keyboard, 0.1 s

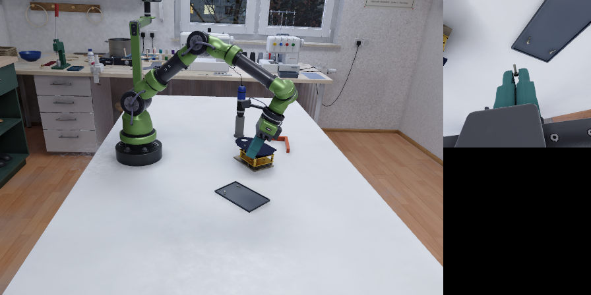R 114 455 993, -39 92 0, -8 -3 -100, 6. Camera 571, 2 41 91, 100 -4 0

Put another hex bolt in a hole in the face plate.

> d4 r1 w16 q5 j5 x6
